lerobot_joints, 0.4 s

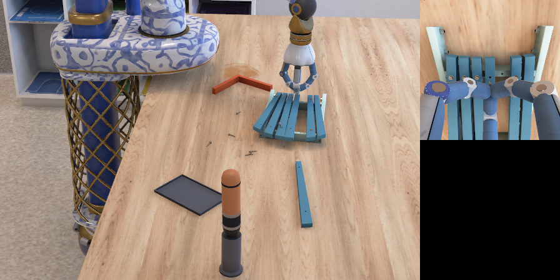R joints 24 41 -5 103 5 36 5, 473 -223 60, 0 0 -100, 80 -60 0, 0, tips 0 -7 132, 7 4 133, -7 4 133. Torso joints 522. Base. Camera 364 -2064 903, -7 87 -48, 100 8 0
{"j1.pos": 24.5, "j2.pos": 41.3, "j3.pos": -4.9, "j4.pos": 102.8, "j5.pos": 5.1, "j6.pos": 36.0, "j7.pos": 4.8, "grip.pos": 0, "thumb_x.pos": 0.0, "thumb_y.pos": -7.3, "thumb_z.pos": 132.3, "index_x.pos": 7.4, "index_y.pos": 4.1, "index_z.pos": 132.9, "middle_x.pos": -6.6, "middle_y.pos": 4.3, "middle_z.pos": 132.9, "t1.pos": 521.6, "forward.pos": 0.0, "left.pos": 0.0, "turn_left.pos": 0.0}

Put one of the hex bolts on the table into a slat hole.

{"j1.pos": 24.0, "j2.pos": 41.6, "j3.pos": -4.9, "j4.pos": 103.2, "j5.pos": 5.2, "j6.pos": 35.3, "j7.pos": 5.2, "grip.pos": 0, "thumb_x.pos": 0.0, "thumb_y.pos": -1.5, "thumb_z.pos": 127.7, "index_x.pos": 1.2, "index_y.pos": 0.0, "index_z.pos": 127.7, "middle_x.pos": 0.3, "middle_y.pos": 0.0, "middle_z.pos": 127.0, "t1.pos": 521.6, "forward.pos": 0.0, "left.pos": 0.0, "turn_left.pos": 0.0}
